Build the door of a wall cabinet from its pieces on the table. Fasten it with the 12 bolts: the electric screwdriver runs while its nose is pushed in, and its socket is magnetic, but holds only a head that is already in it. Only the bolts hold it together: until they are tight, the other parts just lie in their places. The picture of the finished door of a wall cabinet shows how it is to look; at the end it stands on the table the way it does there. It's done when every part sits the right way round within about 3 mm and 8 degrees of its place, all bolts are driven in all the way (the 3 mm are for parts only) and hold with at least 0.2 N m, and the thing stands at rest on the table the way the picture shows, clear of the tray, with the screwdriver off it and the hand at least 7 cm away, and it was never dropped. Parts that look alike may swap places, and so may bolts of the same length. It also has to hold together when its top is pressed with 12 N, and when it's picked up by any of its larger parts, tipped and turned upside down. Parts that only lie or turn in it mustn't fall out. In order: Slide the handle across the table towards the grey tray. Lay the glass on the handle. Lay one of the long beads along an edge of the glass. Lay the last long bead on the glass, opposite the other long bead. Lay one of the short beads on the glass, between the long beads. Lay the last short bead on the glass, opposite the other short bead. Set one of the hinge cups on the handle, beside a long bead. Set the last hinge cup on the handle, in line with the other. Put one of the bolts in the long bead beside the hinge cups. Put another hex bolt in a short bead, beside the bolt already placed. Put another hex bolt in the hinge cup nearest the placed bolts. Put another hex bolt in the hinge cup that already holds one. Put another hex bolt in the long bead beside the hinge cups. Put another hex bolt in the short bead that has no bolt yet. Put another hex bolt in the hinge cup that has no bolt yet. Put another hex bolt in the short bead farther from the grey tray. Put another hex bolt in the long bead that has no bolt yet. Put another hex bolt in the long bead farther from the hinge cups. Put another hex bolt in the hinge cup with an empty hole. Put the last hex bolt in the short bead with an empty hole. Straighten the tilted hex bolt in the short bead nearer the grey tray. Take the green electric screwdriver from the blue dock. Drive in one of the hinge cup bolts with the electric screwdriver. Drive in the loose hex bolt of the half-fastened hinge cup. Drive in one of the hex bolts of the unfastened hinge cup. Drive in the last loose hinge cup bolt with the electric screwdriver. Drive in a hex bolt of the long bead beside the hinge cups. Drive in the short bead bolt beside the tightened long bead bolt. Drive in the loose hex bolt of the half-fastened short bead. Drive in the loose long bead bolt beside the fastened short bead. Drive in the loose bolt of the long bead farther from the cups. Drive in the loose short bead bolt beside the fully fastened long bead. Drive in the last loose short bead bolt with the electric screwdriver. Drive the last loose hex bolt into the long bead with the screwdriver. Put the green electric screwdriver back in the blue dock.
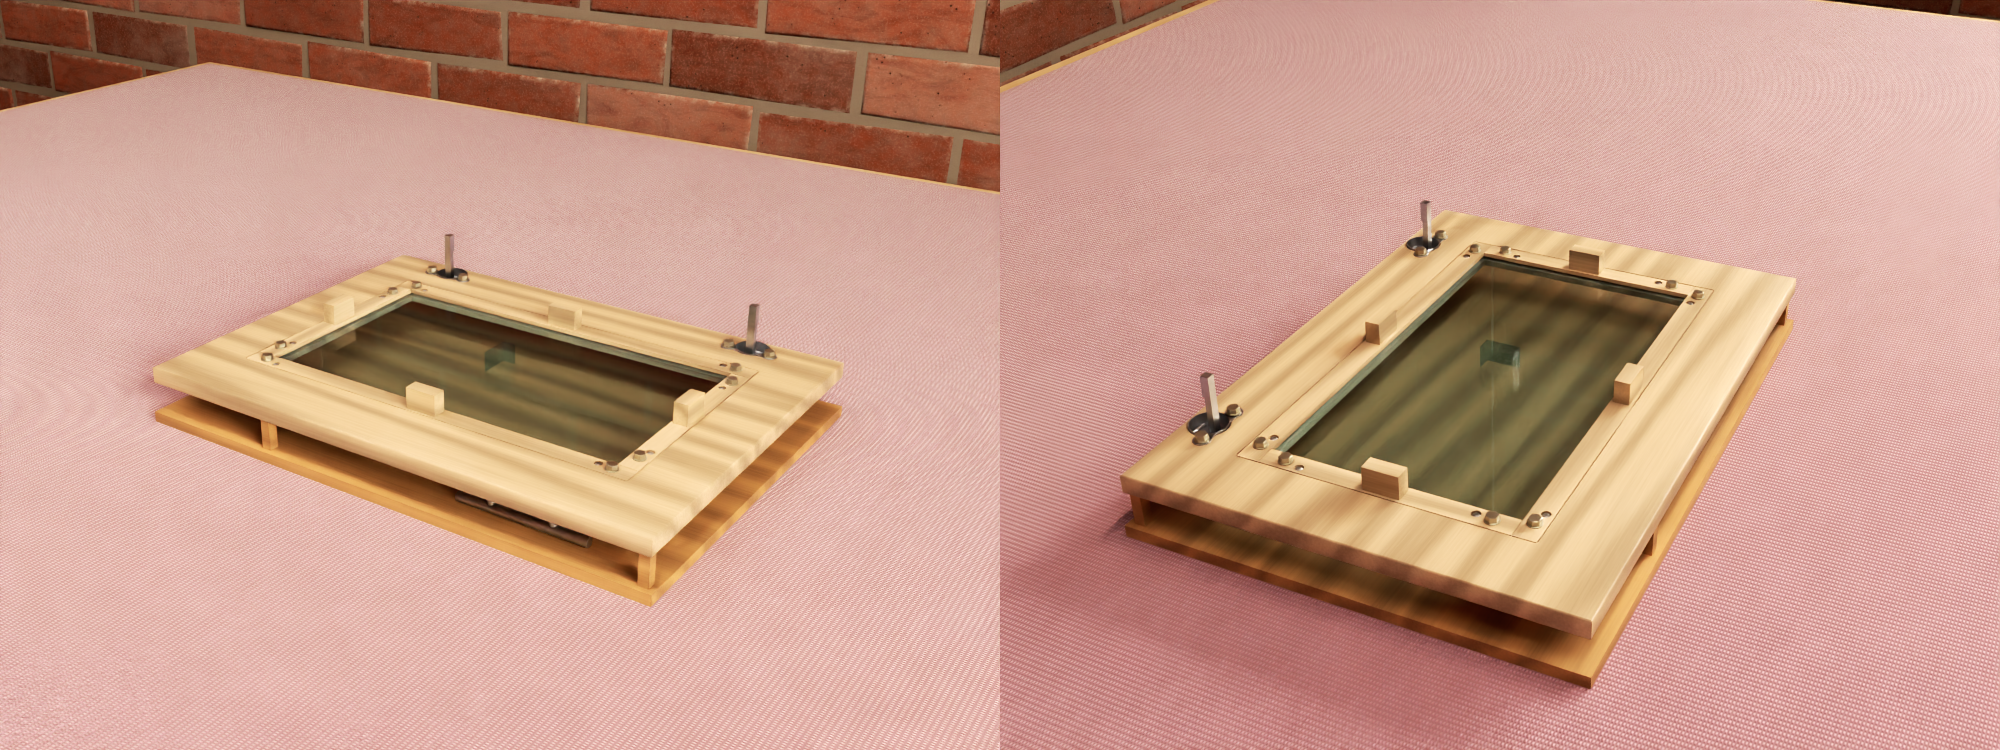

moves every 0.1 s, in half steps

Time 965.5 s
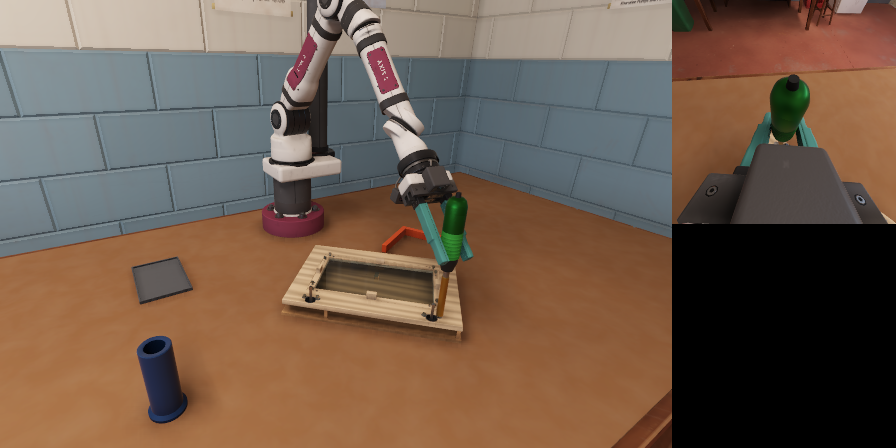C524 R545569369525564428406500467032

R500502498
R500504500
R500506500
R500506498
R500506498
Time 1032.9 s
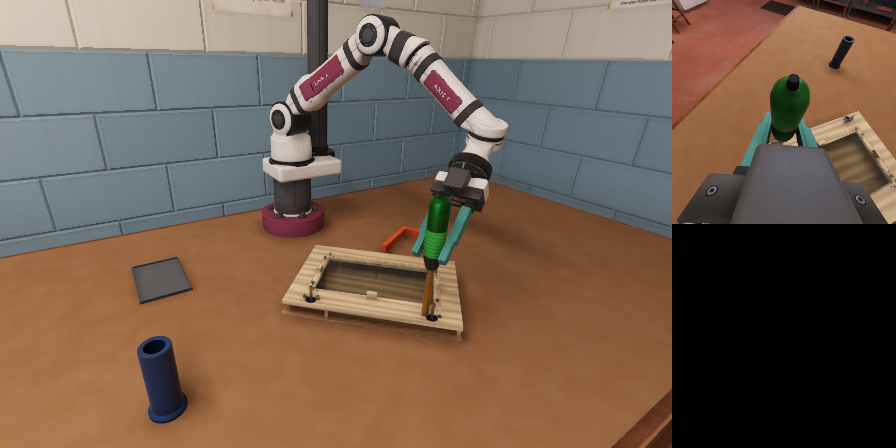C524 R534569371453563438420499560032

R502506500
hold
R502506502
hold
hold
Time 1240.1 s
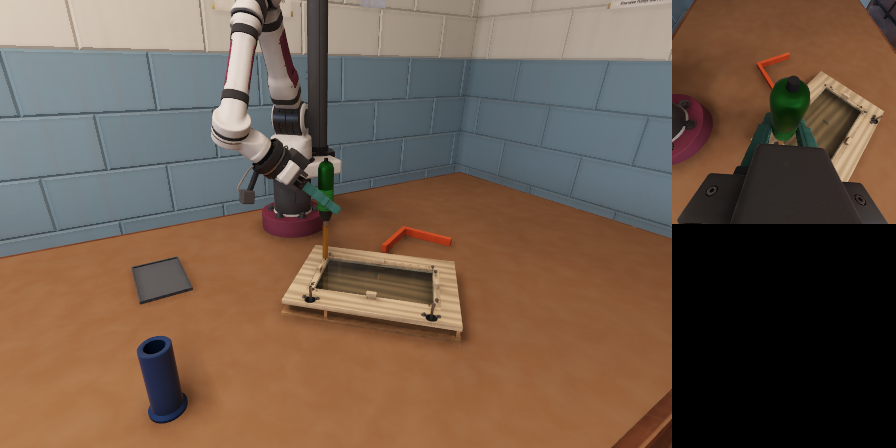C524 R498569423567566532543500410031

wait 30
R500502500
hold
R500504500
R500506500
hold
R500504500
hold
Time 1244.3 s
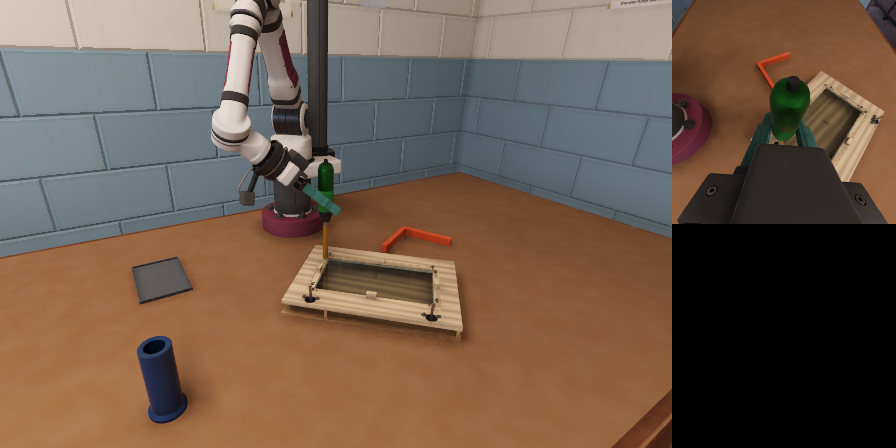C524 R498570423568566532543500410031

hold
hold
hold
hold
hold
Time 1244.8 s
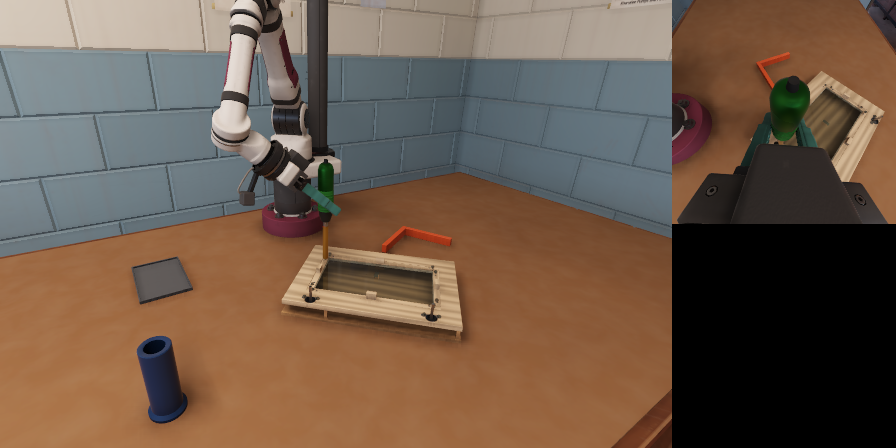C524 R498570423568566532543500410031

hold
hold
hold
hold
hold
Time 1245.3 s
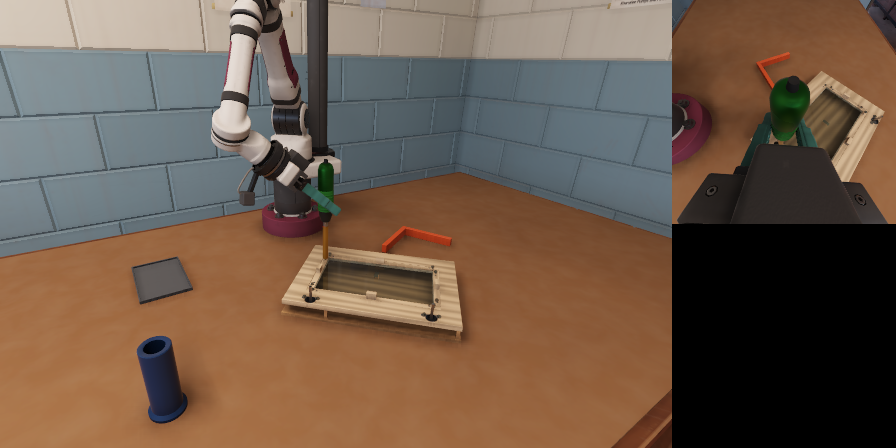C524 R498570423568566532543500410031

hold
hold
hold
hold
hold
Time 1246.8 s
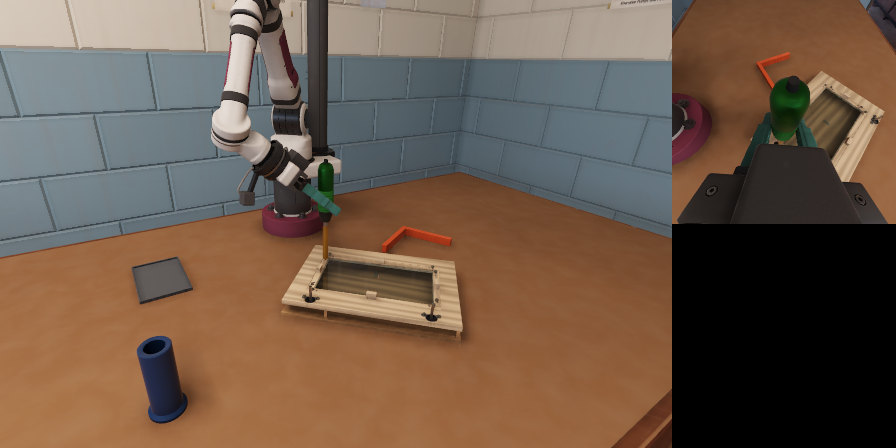C524 R498570423568566532543500410031

hold
hold
hold
hold
hold
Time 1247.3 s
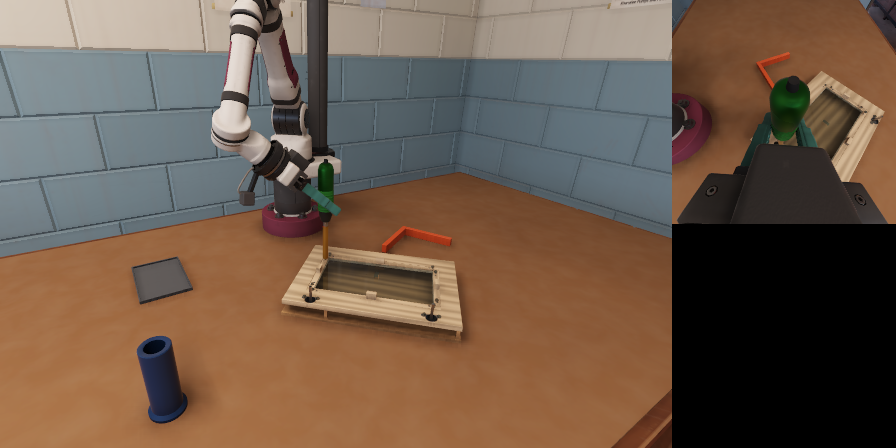C524 R498570423568566532543500410031

hold
R498506502
hold
R498506500
hold
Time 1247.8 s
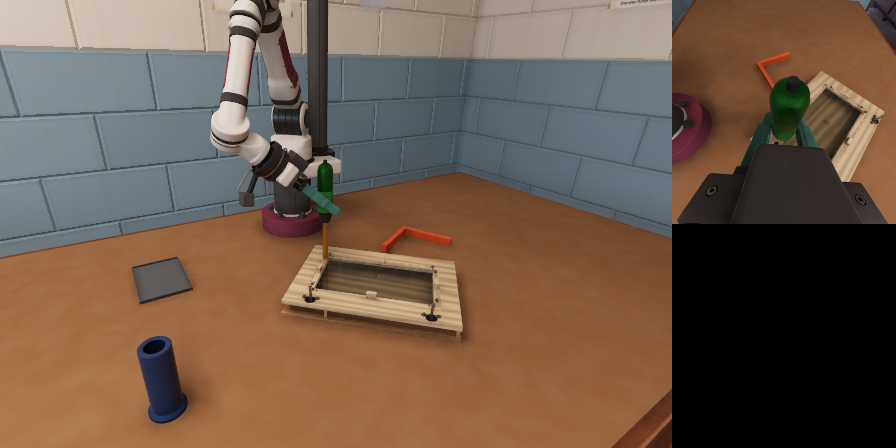C524 R498570423568566532543499410031

hold
hold
hold
hold
R498506502
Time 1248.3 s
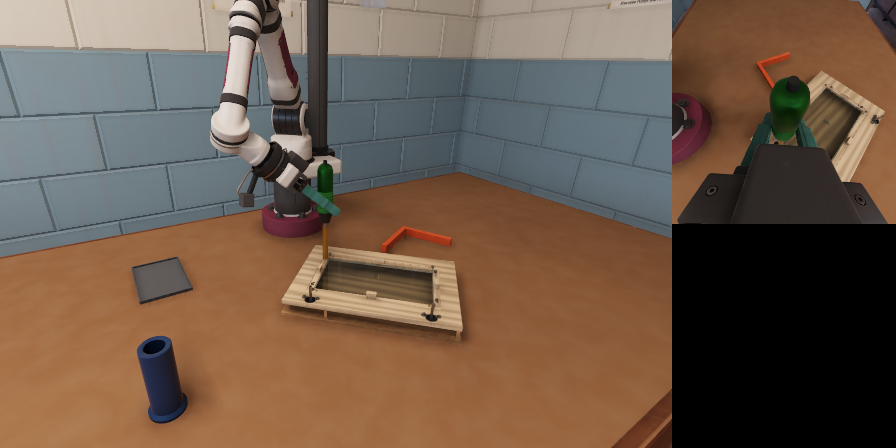C524 R498570423568566532543500410031

hold
hold
hold
hold
hold
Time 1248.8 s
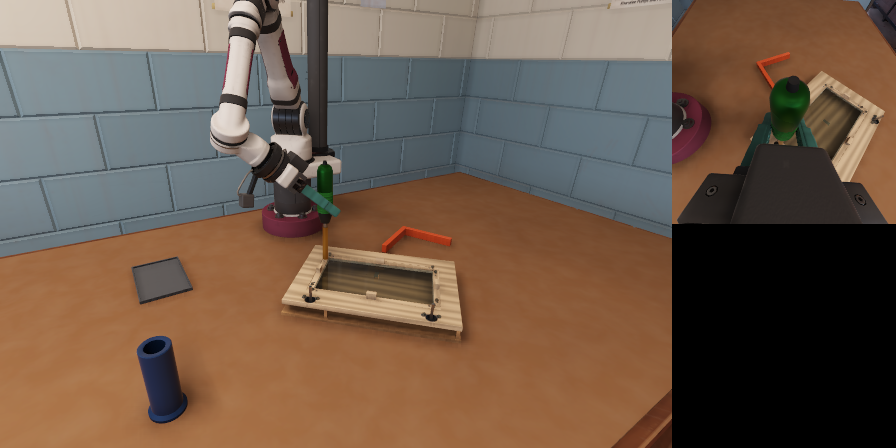C524 R498570423568566532543499410031

R498506500
hold
hold
hold
hold
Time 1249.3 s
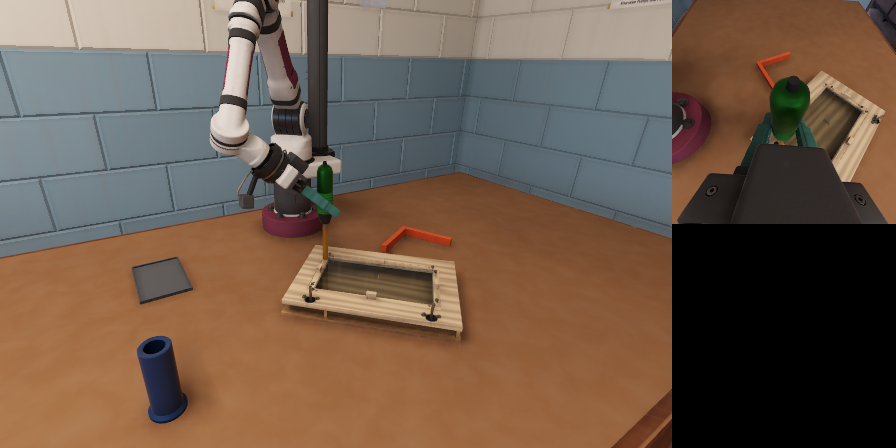C524 R498571423568566532543499410031

hold
hold
hold
hold
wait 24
R498502500
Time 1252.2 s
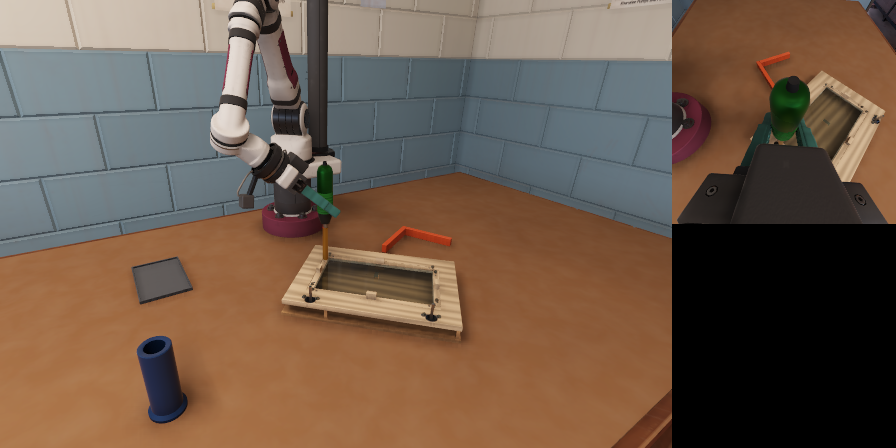C524 R498571423568566532543499410031

R498500500
R496500499
R496500499
hold
hold
R498504500
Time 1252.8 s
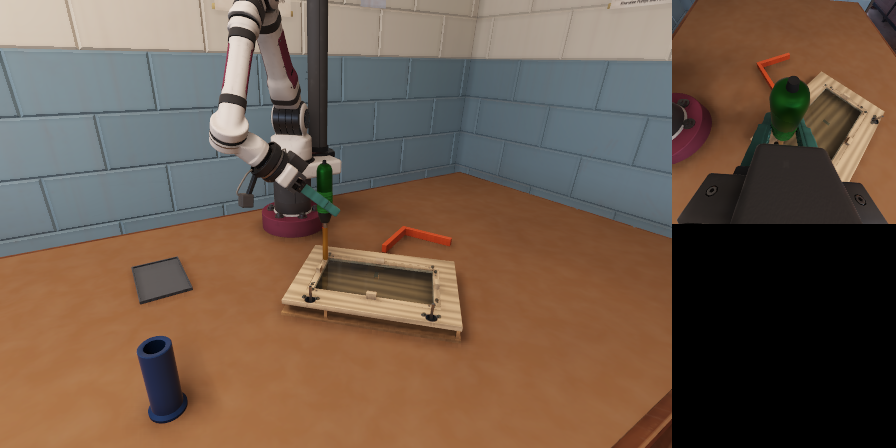C524 R498570423568565532543499410031

R498506500
R498506500
R498506500
hold
hold
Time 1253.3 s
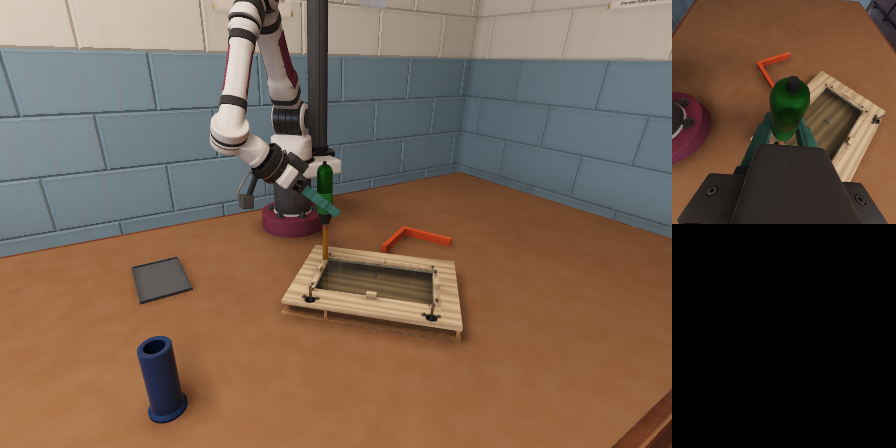C524 R498571423568566532543499410031

hold
hold
hold
hold
hold
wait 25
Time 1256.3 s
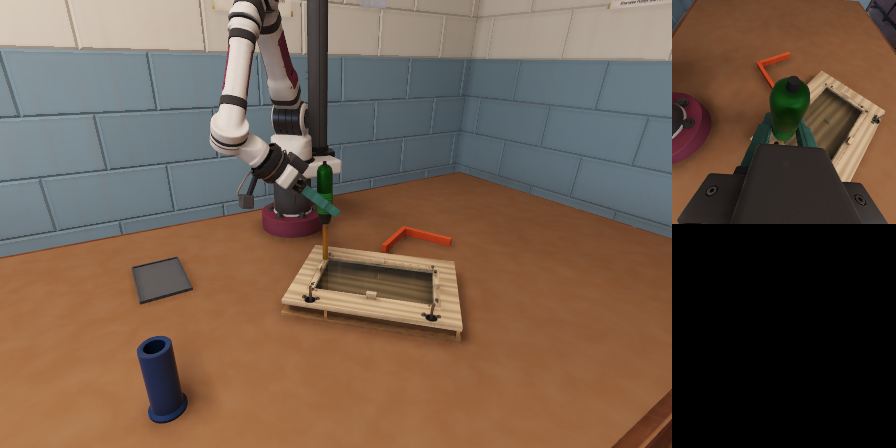C524 R498571423568566532543500410031

hold
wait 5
R498502502500500502500
R499500504498500502500
R499500506498500502500
R499502506496500499500
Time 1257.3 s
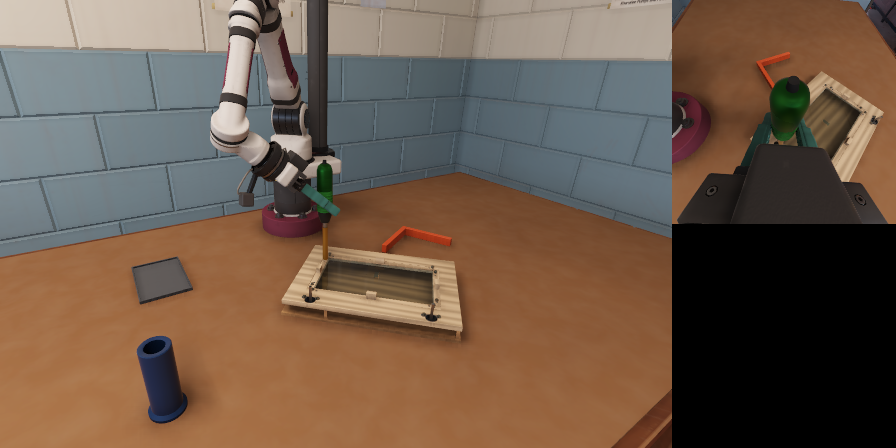C524 R498570424569566531543497410031

R496502507495500497500
R496502509495500497500
R495502511492500498500
R495504511492500498500
R494504511493500496500
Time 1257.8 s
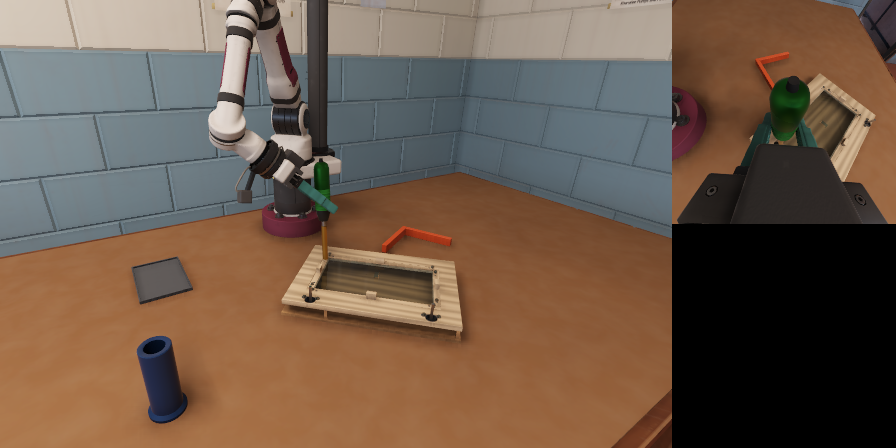C524 R497570426571566525543488410031

R494504511493500496500
R495504513493500496500
R495506511492500498500
R495506513492498498500
R493506513493498496500
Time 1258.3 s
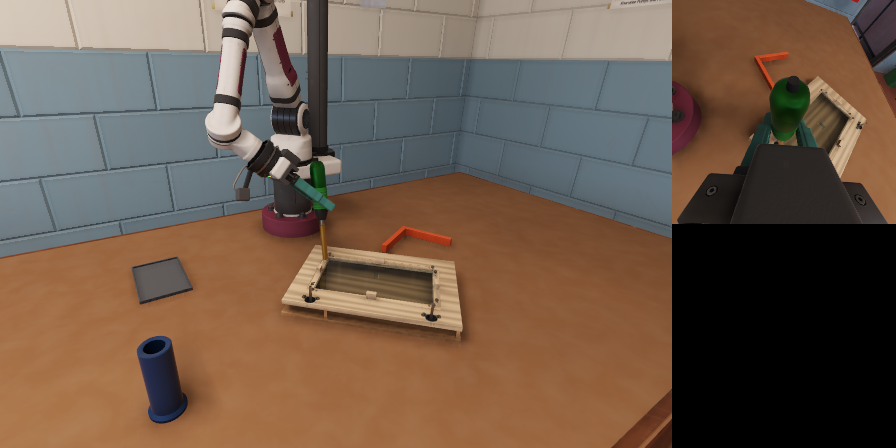C524 R496571429574564518542477412031

R493504513493500496500
R495506513492500498500
R497506512494500499500
R495506511495500497500
R495506511495498497500
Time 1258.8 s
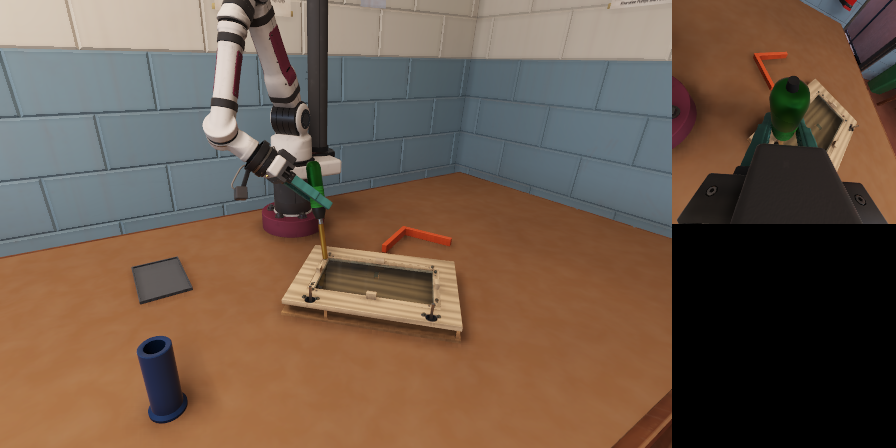C524 R494572432578562511540466415031

R496506509494498499500
R498506508496500499500
R499506506496500499500
R499504504
R499504504500500500500
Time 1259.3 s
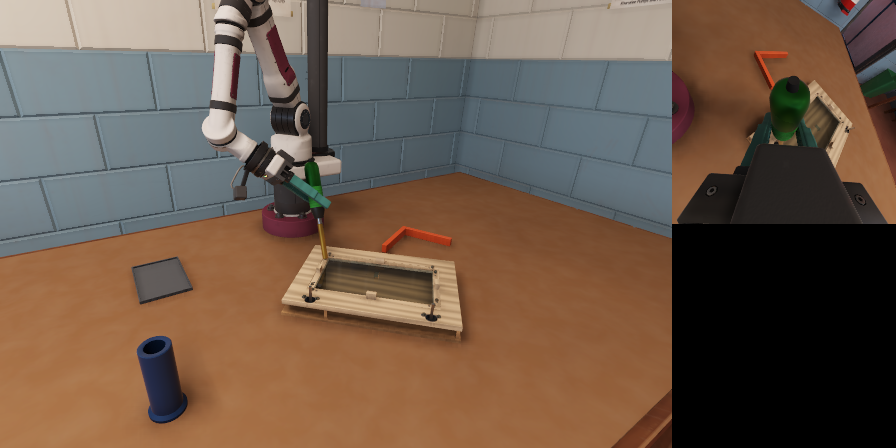C524 R494572433579561509540461417031

R500502502
hold
R500500500
hold
R500500500502500500500
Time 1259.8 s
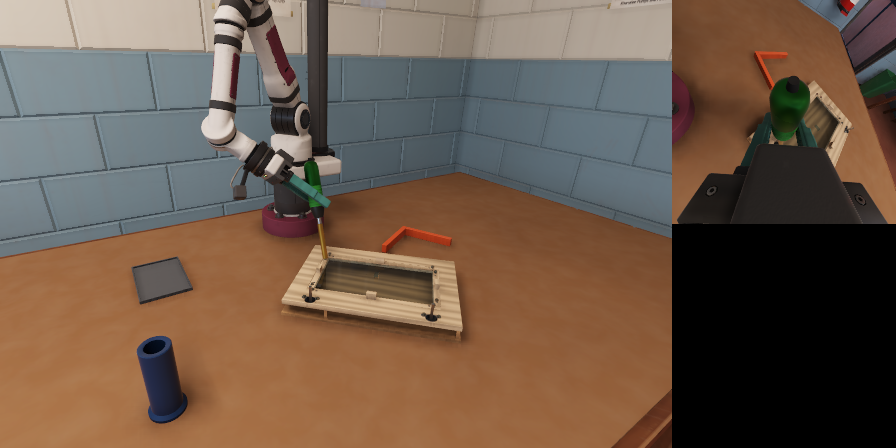C524 R494572433579561509540461417031

R498498500
hold
R498496502
R497492503
R499492504
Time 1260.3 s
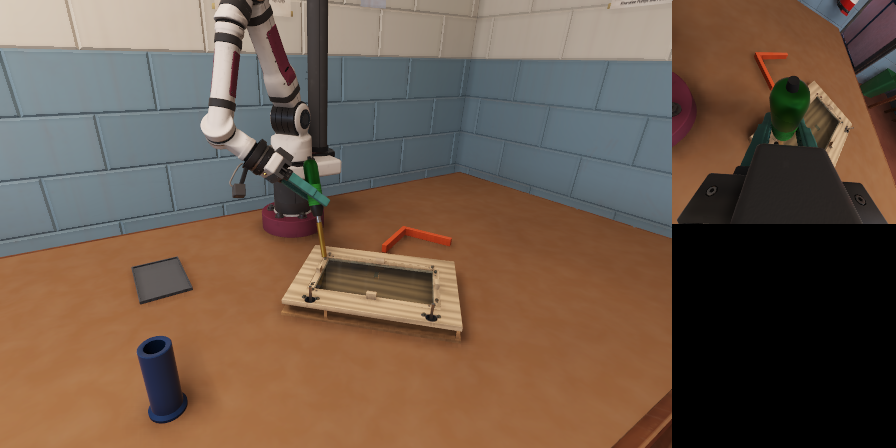C524 R493571434579561509540461417031

R500494502
hold
hold
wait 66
R500492502500498500500
R501484504502492502500
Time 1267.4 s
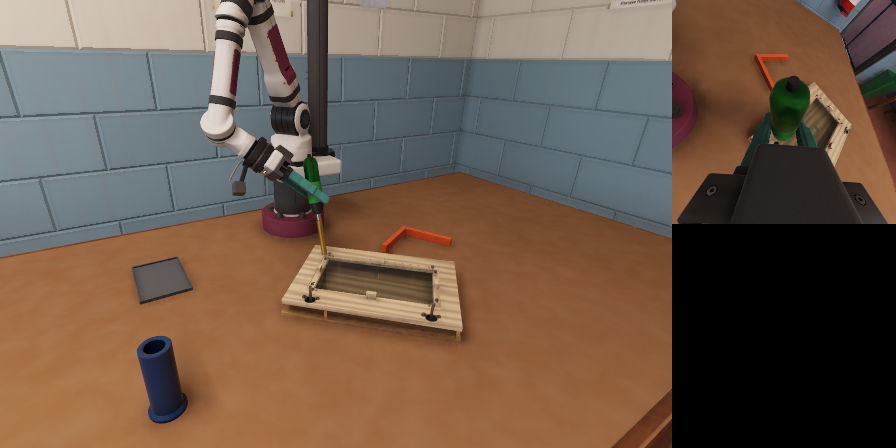C524 R493569434578561510541462417031

R505482503503484507500
R509486504504474511500
R511490505505466515500
R513490505504460517500
R515490505504458519500
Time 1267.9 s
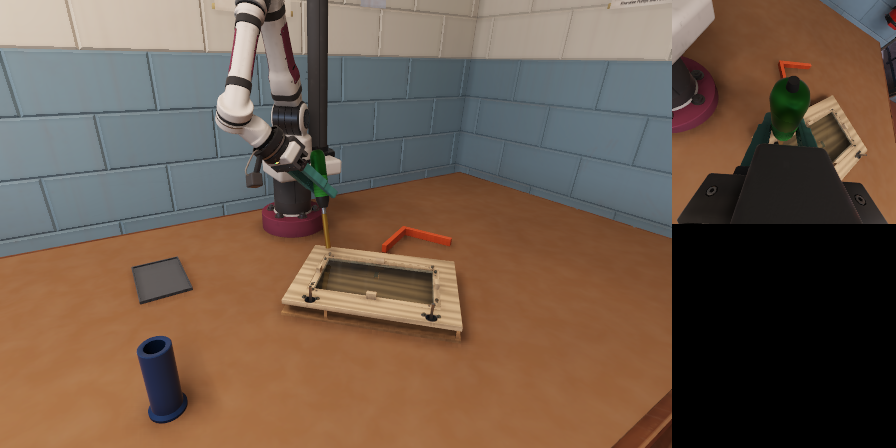C524 R496567435565569531565471429031

R517492506505460524500
R515492505505462524500
R513494505503466523500
R509500506502474519500
R507502504501482515500
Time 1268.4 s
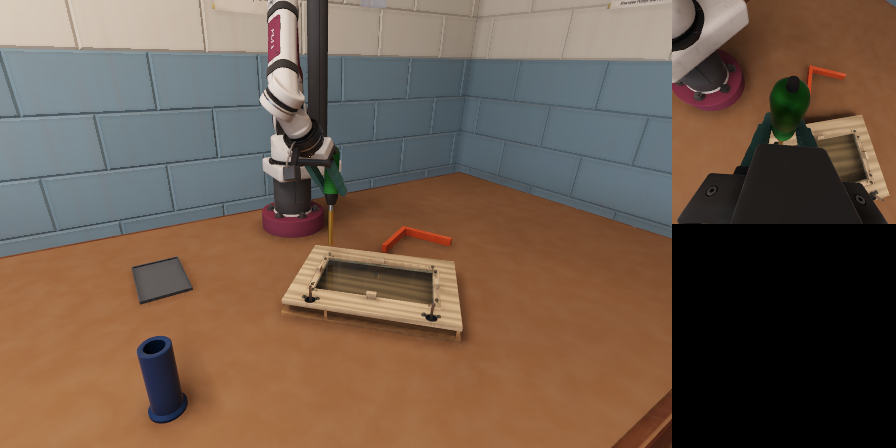C524 R499566437533579551589492456031

R504504501500488508500
R500508500
R500508500
hold
hold
hold
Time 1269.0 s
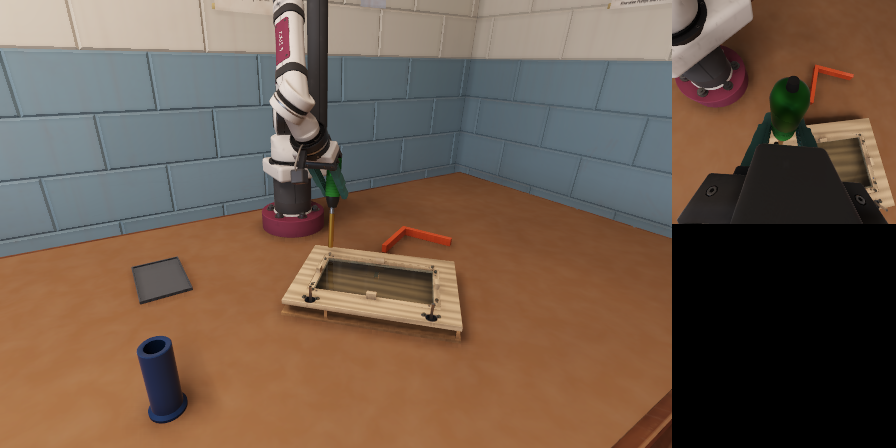C524 R500567437529580552591494459031

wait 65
R498502498
R498506498
R498508498
R498508498
R498508498
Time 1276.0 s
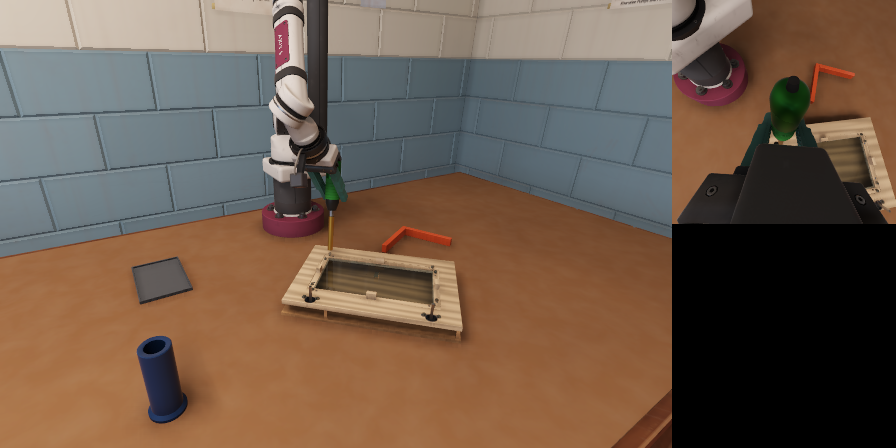C524 R500569436529580552591494459031

R500508498
hold
R500502500
R498502498
R498504498
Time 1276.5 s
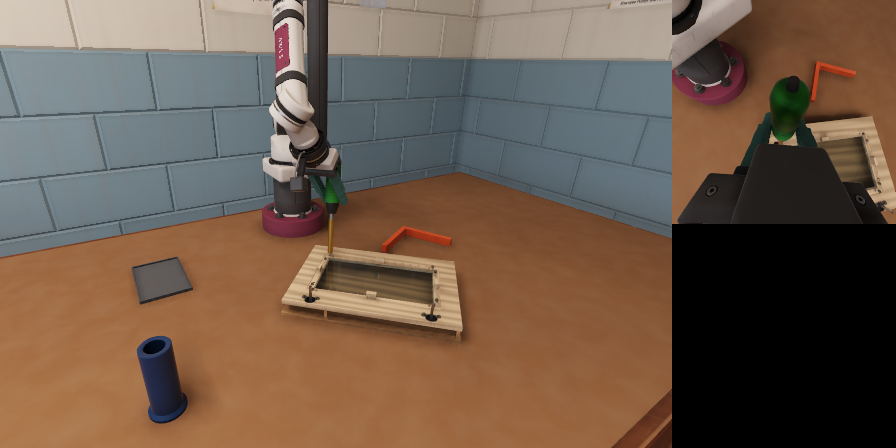C524 R500570436529580552591494459031

hold
R500502500
R500504500
hold
hold
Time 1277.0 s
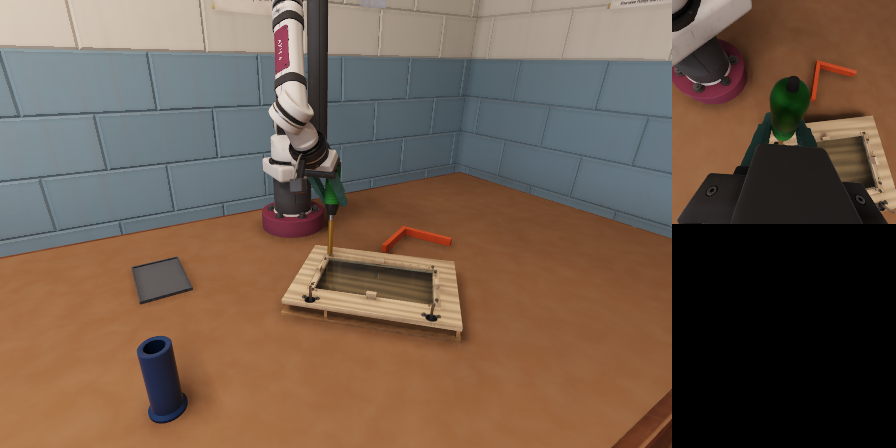C524 R499571436529580552591493459031

hold
R500504500
hold
hold
R500502500
hold
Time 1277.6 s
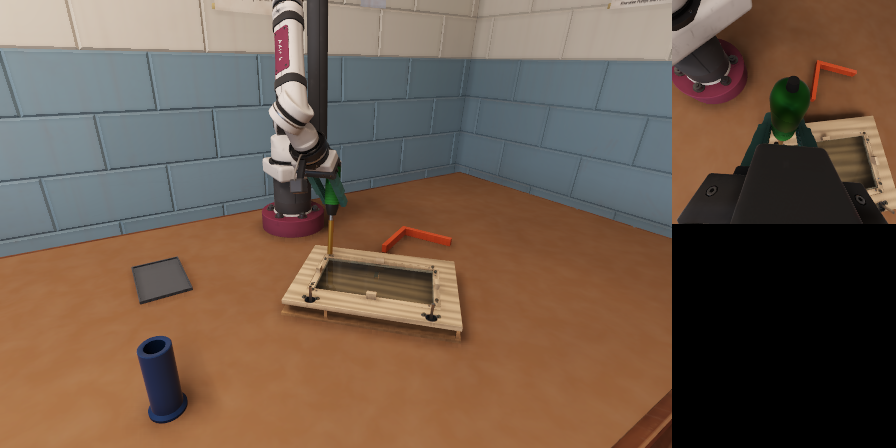C524 R499571436529580552591493459031

hold
hold
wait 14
R500500500
R500498500
R499498496504500501500
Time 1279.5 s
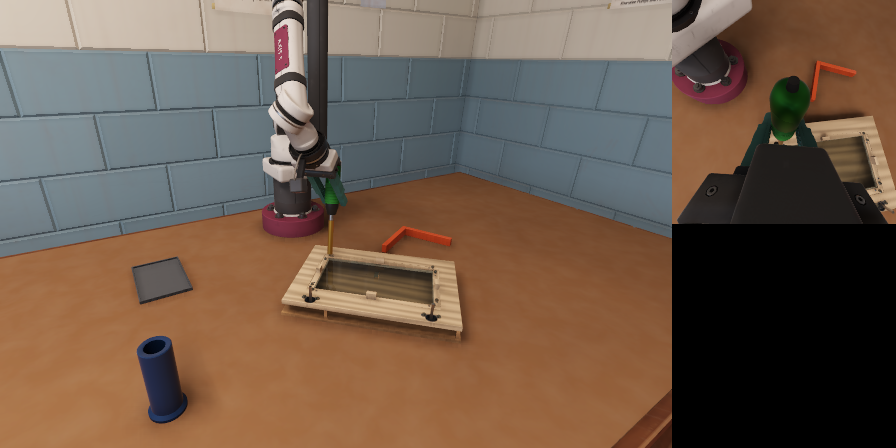C524 R499571436529580552591493459031

R500498492508500500500
R498496491508500500500
R500496492508500500500
R500496492510500500500
R498496491511500498500
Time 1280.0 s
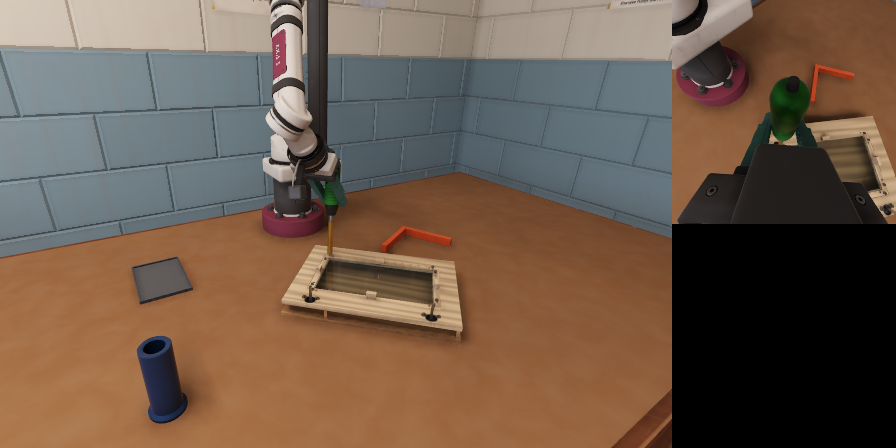C524 R499570434529576558591496459031

R498496489509500498500
R498498489508500500500
R498498491510500500500
R498498491511500498500
R498498489510500500500
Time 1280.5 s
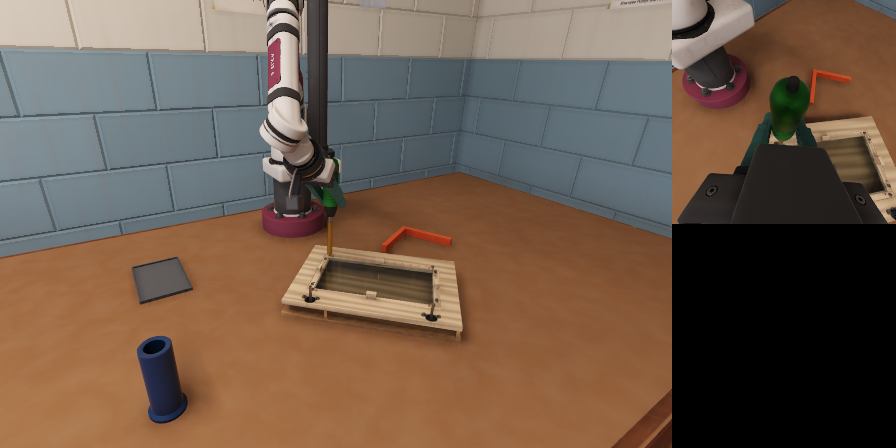C524 R499569431531570565591498459031

R498498491508500500500
R499500494
R498500498502500500500
hold
R500500500
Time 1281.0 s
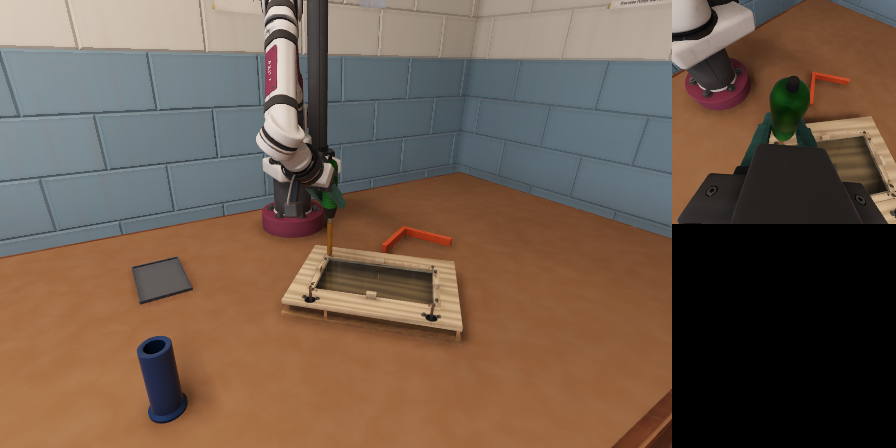C524 R498569429531566568591499459031

hold
hold
hold
hold
hold
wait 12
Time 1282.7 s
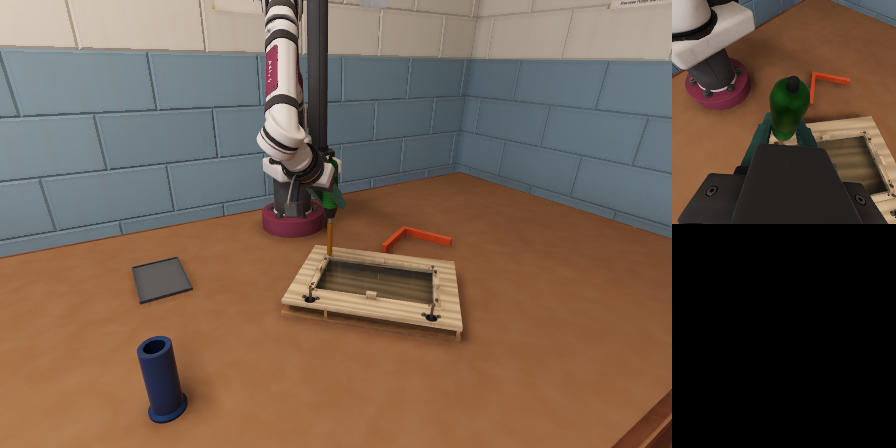C524 R499569429531566568591500459031

hold
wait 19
R498500502
hold
R498502500
hold
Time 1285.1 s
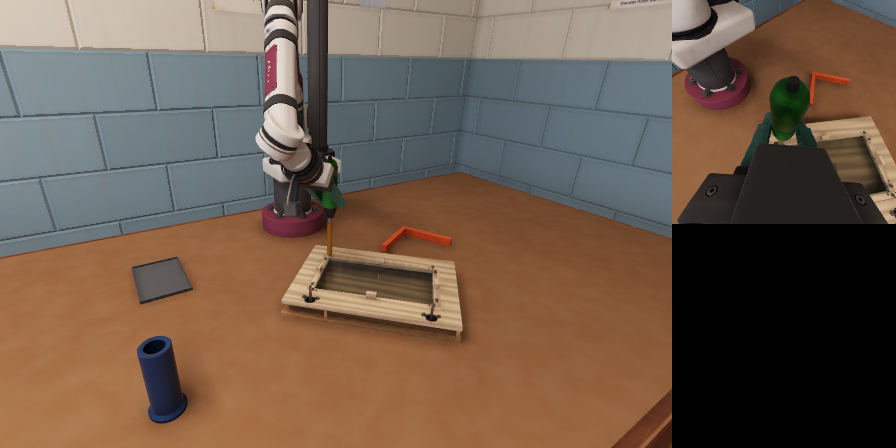C524 R498569429532566568591499459031

R502502502
hold
R500502500
R498502500
hold
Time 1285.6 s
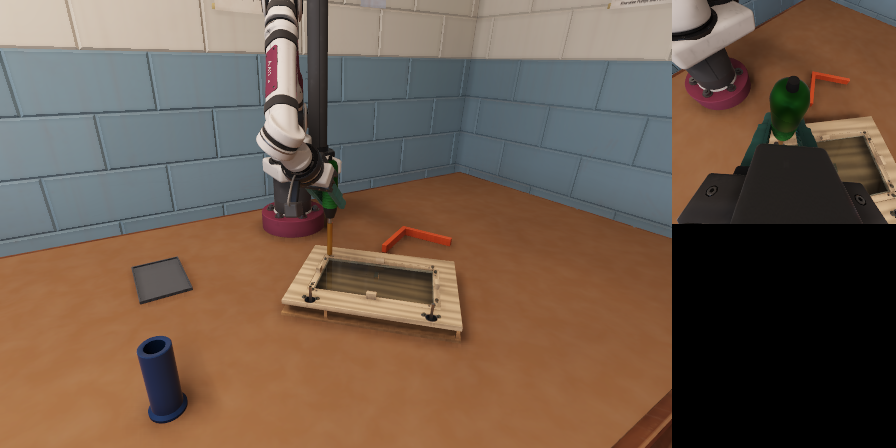C524 R498569429531566568591499459031

hold
hold
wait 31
R498504500
hold
R498504500
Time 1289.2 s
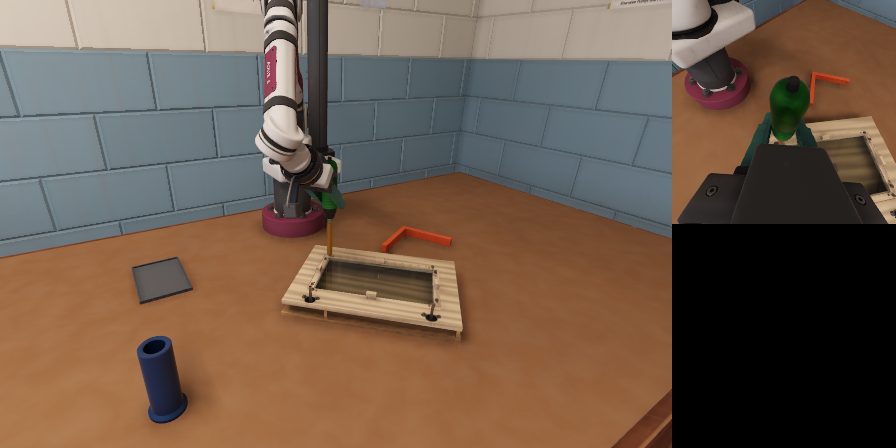C524 R498569429532566568591499459031

hold
R500506500
hold
hold
hold
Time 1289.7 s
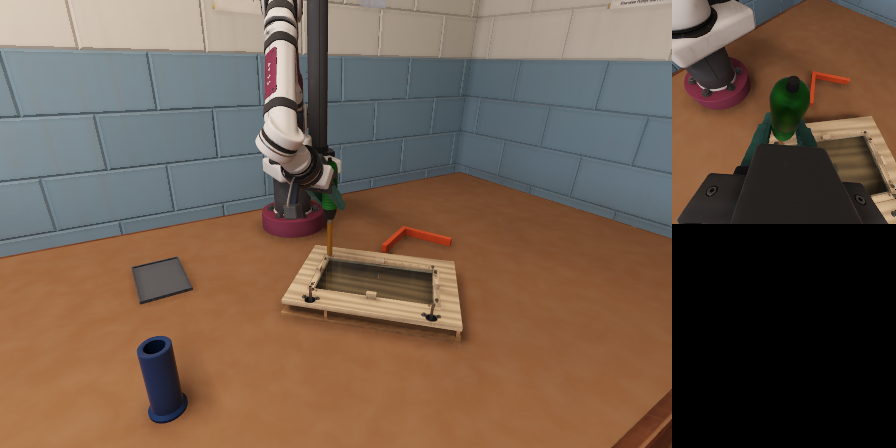C524 R498570429532566568591499459031

hold
hold
hold
hold
hold
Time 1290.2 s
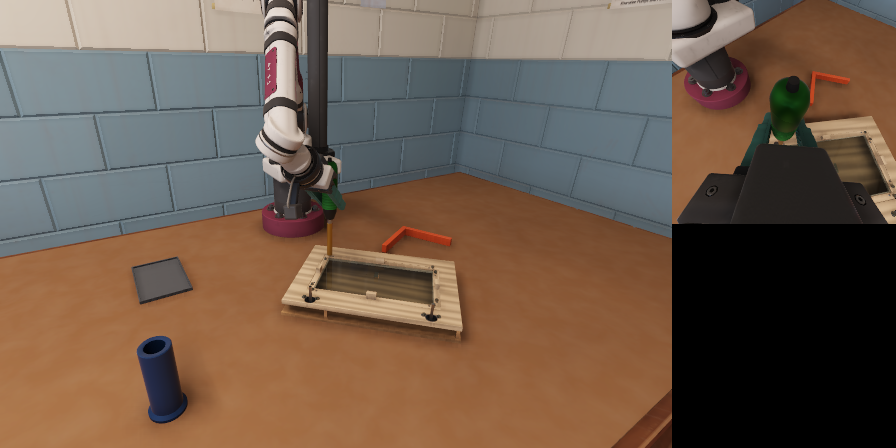C524 R498570429532566568591499459031

hold
hold
hold
hold
hold
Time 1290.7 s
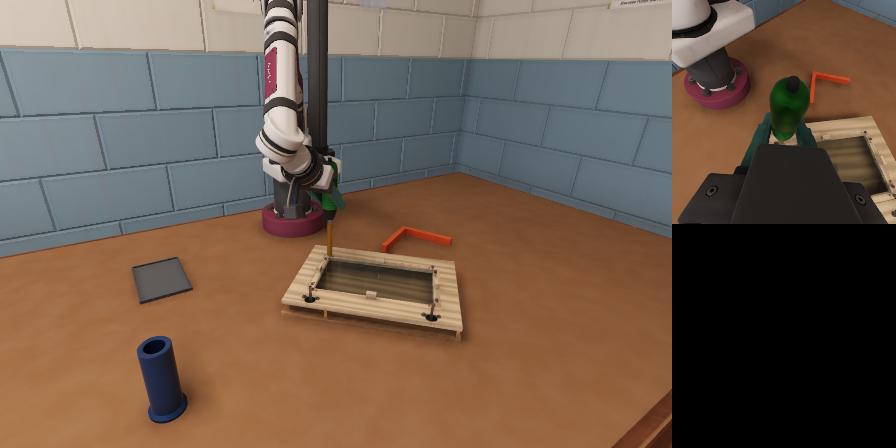C524 R498570429532566568591499459031

hold
hold
hold
hold
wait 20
R500504500
